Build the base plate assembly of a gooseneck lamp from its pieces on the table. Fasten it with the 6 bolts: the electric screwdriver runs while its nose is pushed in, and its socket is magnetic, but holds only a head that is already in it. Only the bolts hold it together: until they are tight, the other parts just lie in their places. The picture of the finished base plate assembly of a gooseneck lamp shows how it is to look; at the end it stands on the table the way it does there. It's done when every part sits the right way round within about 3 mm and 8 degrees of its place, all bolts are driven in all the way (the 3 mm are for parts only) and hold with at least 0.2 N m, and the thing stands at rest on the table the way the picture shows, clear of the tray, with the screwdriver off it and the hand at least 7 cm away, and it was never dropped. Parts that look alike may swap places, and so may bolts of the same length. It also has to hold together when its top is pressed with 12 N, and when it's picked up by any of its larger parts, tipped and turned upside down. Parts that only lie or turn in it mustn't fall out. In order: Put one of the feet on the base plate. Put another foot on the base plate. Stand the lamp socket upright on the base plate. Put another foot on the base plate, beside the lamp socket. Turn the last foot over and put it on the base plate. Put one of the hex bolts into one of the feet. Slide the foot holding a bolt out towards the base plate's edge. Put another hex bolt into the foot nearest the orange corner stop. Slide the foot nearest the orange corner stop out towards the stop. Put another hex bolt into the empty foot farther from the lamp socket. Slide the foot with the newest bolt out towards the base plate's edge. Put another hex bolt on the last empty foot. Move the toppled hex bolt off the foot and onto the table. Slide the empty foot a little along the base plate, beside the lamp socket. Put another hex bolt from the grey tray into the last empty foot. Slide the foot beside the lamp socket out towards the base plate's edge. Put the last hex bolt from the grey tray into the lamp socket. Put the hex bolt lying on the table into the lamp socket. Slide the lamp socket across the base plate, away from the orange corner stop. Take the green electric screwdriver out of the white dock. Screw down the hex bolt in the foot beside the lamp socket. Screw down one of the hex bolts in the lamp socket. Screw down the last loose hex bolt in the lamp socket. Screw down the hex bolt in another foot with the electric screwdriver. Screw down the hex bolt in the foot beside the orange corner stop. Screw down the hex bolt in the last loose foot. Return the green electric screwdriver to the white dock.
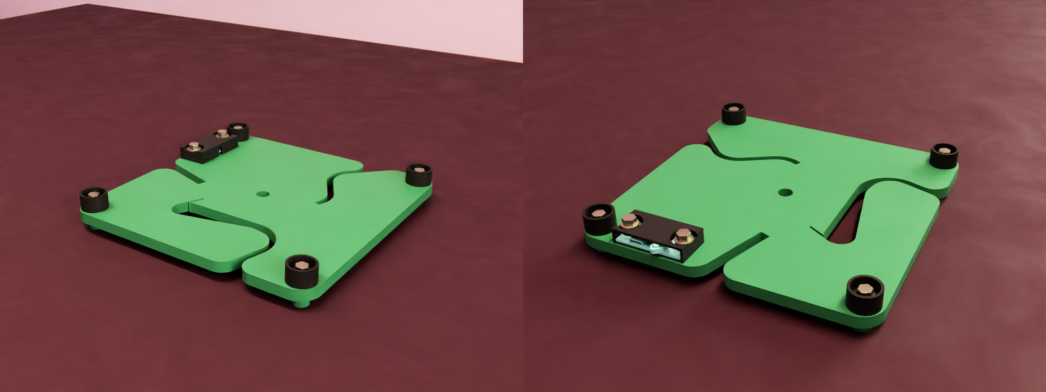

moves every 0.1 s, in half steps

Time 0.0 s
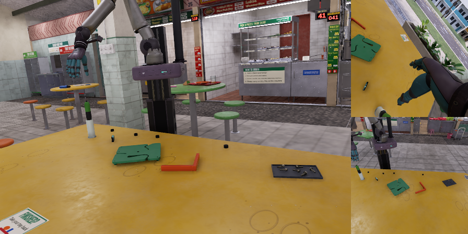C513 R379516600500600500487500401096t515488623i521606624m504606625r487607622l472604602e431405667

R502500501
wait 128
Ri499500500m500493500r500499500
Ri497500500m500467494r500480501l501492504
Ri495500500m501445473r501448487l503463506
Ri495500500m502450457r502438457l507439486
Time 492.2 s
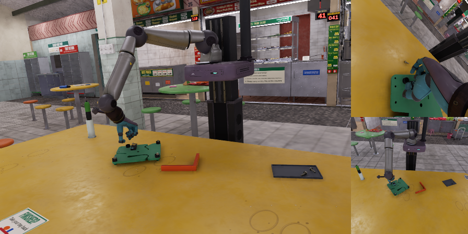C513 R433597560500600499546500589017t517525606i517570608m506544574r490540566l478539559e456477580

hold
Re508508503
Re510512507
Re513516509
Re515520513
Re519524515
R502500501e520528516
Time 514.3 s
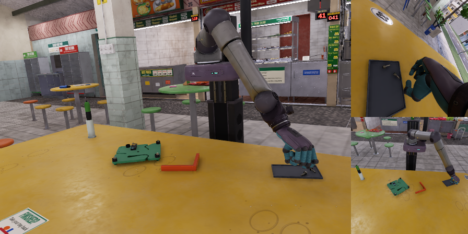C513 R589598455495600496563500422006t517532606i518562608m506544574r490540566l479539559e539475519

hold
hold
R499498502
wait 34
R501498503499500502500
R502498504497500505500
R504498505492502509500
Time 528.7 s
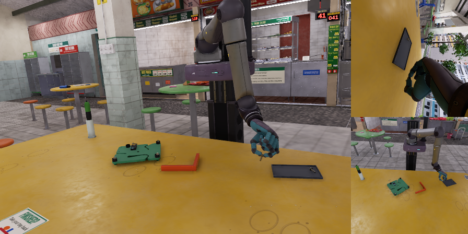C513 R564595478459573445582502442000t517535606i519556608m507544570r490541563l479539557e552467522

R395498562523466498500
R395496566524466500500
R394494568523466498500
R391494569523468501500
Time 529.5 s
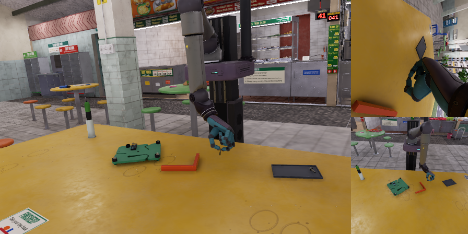C513 R532594499477586454596514477000t517535606i519555608m507544570r490541563l479539557e516457527

R395498562522468507500
R394494561522468507500
R396492560520470509500
R399494560519470511500
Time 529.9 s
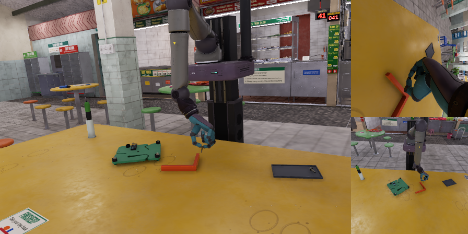C513 R515594508480590460598520496000t517535606i519555608m507544570r490541563l479539557e505453533

R402496559521470512500
R402496559521470512500
R399496560520470513500
R401494564517470514500
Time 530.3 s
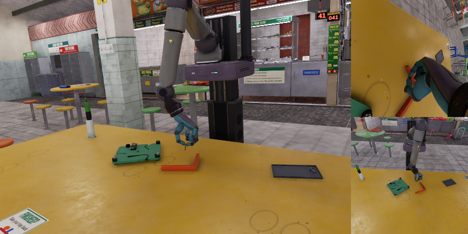C513 R499593518480592467595526515000t517535606i519555607m507544570r490541563l479539557e506453533

R402494566517470514500
R405492569516472516500
R405492566516472516500
R405492566515472517500
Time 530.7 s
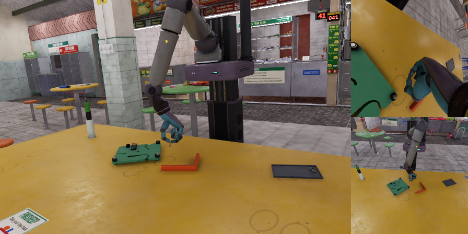C513 R484592528478593471589532533000t517535606i519555607m507544570r490541563l479539557e506454533

R401494564514472519500
R397498563514472519500
R397498563511472519500
R399496564511474519500
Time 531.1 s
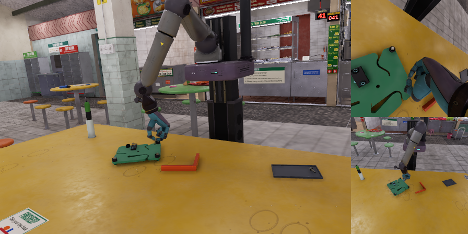C513 R467592538473592473579537548000t517535606i519555607m507544570r490541563l479539557e504456532

R401496564511474519500
R401496564508474520500
R402500562508474520500
R405500561505476521500
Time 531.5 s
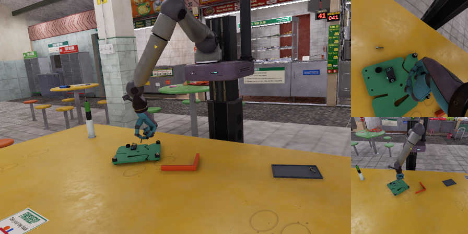C513 R451592548466590473567543561000t517535606i519555607m507544570r490541563l479539557e500459533

R414500560507478519500
R425498553503480517500e462508520
R440502542503484514500
R458510530
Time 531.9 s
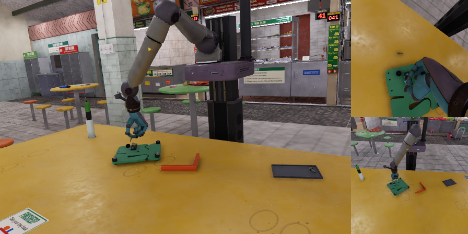C513 R439592556462588471556547568000t517535606i519555607m507544570r490541563l479539557e494461536

R475514519501494506500
R488512511
hold
hold
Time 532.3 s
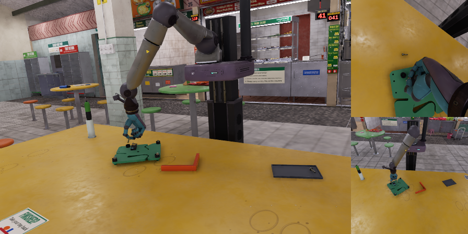C513 R436594557461587471554548569000t517535606i519555607m507544570r490541563l479539557e492463536

hold
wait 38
R498502506i500499500
R498504511
R497506512
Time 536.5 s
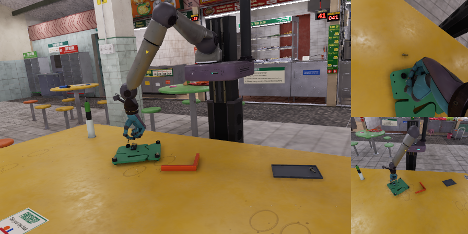C513 R436594558461587471554548569000t517535606i519555608m507544570r490541563l479539557e491463537

R495504514501500498500m500500501
R497504512
R497504512
R497506512
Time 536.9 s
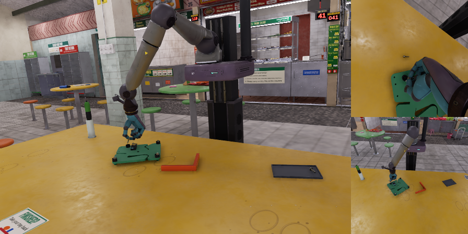C513 R435595560461588471554547570000t517535606i519555608m507543571r490541563l479539557e490464537

R498508511
R497508508r500499501
R498508506
R499510504
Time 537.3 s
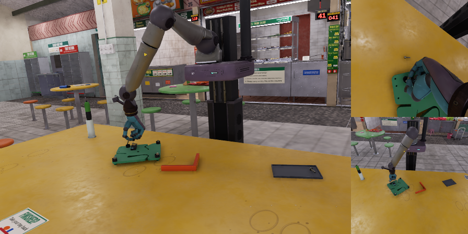C513 R435597561461588471554547570000t517535606i519555608m507543571r490540564l479539557e488465538

R502510504l500500501
hold
hold
R501502503
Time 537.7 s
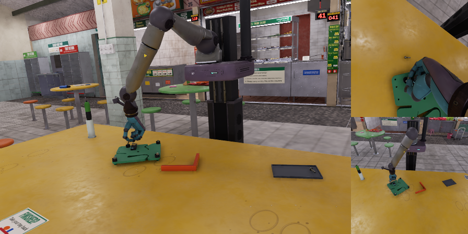C513 R435598561461588471554547570000t517535606i519555608m507543571r490540564l479539558e488466538

hold
R501502503
R502502501
R502504501
